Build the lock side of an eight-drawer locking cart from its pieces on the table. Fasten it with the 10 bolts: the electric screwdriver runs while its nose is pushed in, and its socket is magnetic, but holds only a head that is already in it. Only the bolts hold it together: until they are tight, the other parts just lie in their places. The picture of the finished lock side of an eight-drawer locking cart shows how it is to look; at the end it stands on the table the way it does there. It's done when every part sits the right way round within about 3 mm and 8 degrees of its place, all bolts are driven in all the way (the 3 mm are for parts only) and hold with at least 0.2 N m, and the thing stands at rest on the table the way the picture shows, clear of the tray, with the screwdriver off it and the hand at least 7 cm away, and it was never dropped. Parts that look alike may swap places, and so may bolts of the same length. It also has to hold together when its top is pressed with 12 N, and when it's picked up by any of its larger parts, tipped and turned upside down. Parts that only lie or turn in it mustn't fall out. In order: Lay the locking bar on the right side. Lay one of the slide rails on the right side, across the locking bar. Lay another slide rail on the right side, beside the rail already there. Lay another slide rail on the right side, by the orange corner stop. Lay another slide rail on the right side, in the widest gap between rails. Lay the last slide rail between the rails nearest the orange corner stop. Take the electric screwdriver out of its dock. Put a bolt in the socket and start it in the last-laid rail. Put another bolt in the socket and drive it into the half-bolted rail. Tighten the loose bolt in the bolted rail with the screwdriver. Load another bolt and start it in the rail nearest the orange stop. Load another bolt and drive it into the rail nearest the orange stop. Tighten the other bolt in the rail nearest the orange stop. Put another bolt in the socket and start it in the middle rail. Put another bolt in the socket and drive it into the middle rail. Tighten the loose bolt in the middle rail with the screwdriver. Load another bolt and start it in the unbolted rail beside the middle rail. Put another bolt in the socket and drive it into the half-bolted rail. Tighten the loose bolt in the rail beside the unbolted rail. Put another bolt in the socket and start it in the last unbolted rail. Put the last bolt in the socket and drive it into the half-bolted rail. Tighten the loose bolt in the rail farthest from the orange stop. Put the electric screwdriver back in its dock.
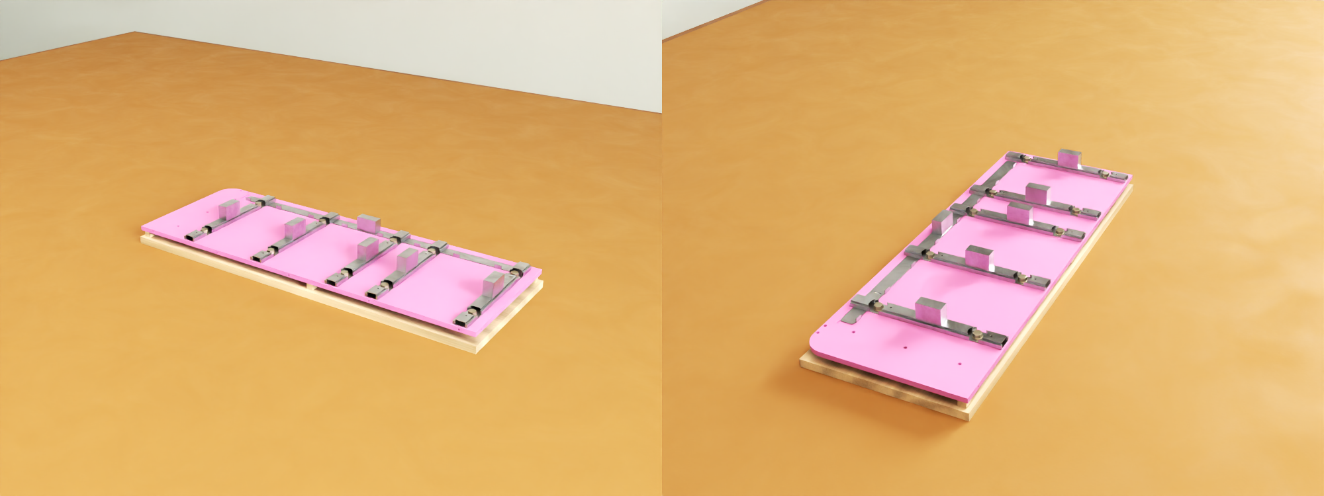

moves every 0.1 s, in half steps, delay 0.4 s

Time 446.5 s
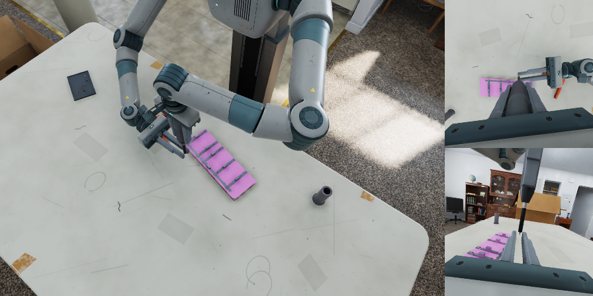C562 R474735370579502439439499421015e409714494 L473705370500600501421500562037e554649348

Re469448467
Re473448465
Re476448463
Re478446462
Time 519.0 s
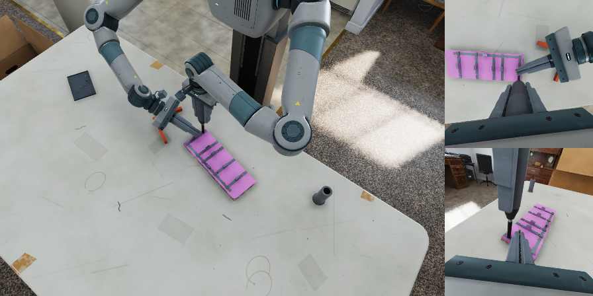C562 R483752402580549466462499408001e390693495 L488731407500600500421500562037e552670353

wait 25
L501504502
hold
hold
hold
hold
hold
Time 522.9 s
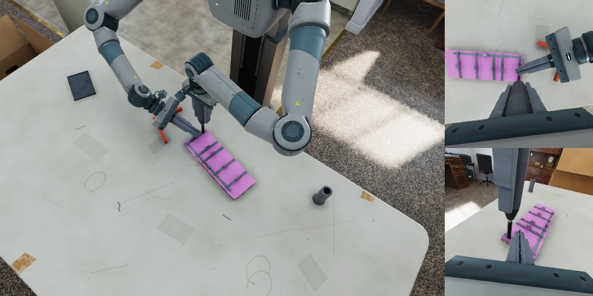C562 R483752402580549466462499408001e390693495 L488731408500600500421500562037e552670353

hold
hold
hold
hold
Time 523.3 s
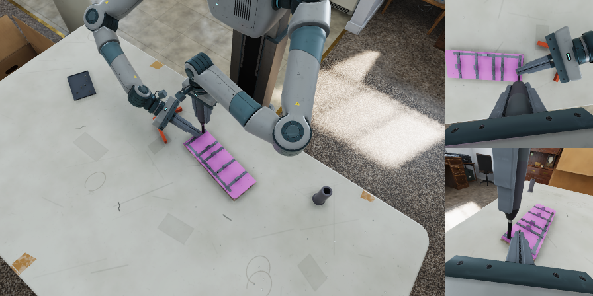C562 R483752402580549466462499408001e390693495 L488732408500600500421500562037e552670353

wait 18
R501508502 L503500501
R501510502 L503498501
L503494501
L503490501
L503488501
L501484502
hold
L501488502
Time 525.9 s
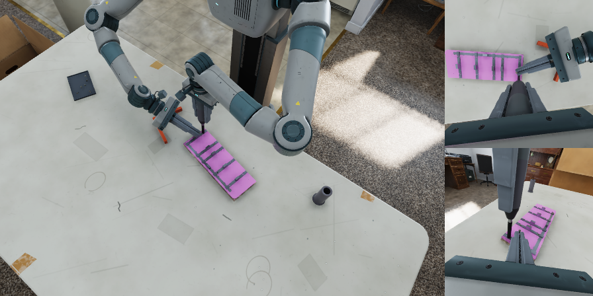C562 R483752402581549466462499408001e391694495 L488731408500600500421500562037e552670353

hold
hold
hold
hold
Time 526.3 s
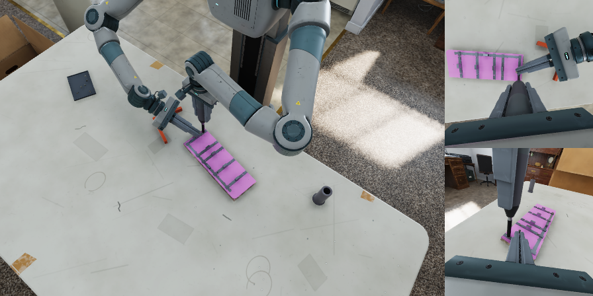C562 R483752401580549466462499408001e391694495 L488730408500600501421500562037e552669352

hold
hold
hold
hold
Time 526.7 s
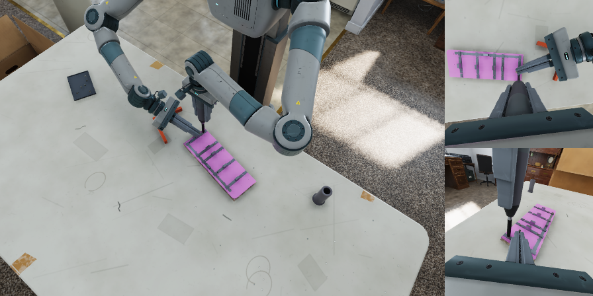C562 R483752401580549466462499408001e391694495 L488729408500600501421500562037e552669352

hold
hold
hold
hold
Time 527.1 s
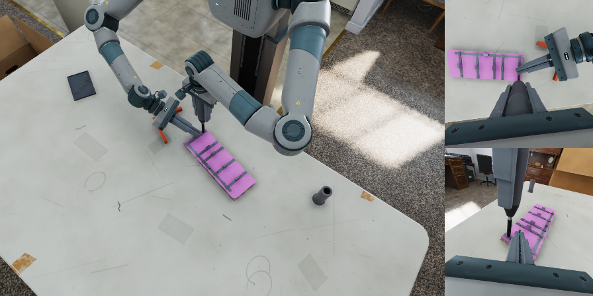C562 R483752401580549466462499408001e391694495 L488729408500600501421500562037e552669352

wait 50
R499508503 L501486502
R499506503 L501474502
R499492503 L501454502
R498474501501502502500 L501440502
R491456492499504498500 L502442499
R480444481497508495500 L502454499
R459442466493514488500 L497466488
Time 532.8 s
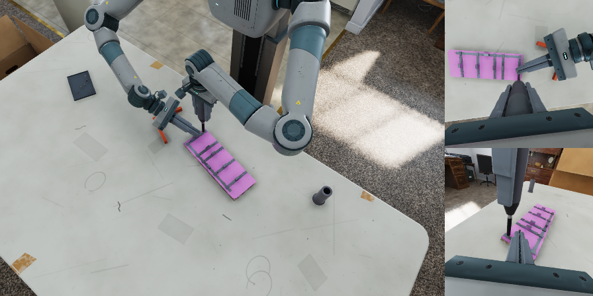C562 R483752401580549466462499408001e391694495 L488727408500600501421500562037e551667352

R439442450488520484500 L490470471
R419440436485524478500 L477464444
R410436427484528477500 L466454420
R413440430486528476500 L460446403
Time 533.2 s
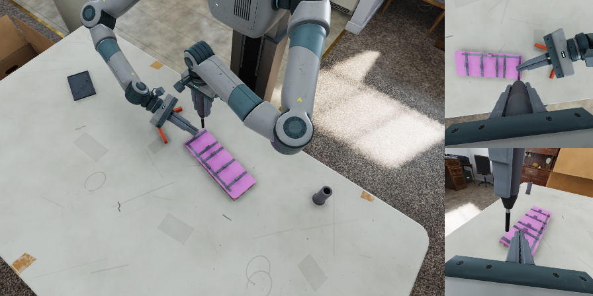C562 R479744398580546462457499410001e388690496 L488719407500600501421500562037e550662351

R426446439487526477500 L458442395
R445460456490518483500 L458440391
R465472472494512490500 L459440392
R482484485 L460444403
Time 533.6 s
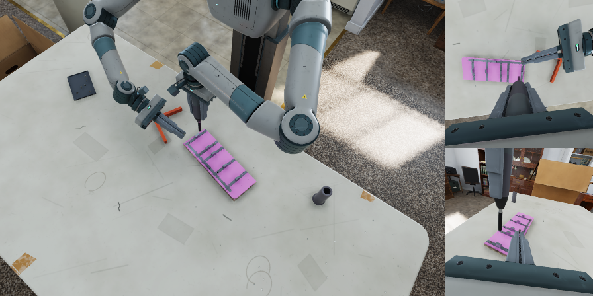C562 R465735387578533448445499417001e389695502 L483712394501600501421500562037e553657349

R494492494497504499500 L466452420
L477464444
L484476465e496478498
Re500498496 Le499476498
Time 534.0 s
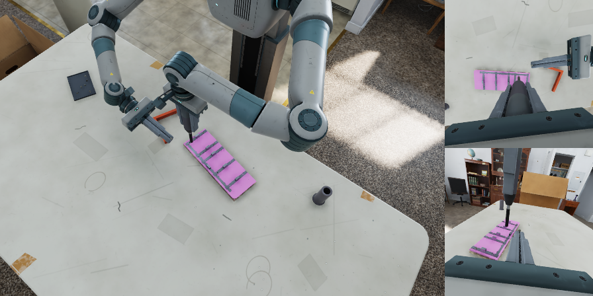C562 R459730382577527441439499421001e391698504 L476703377501600501421500562037e554650348

L498490492e501474497
hold
L500494500
hold
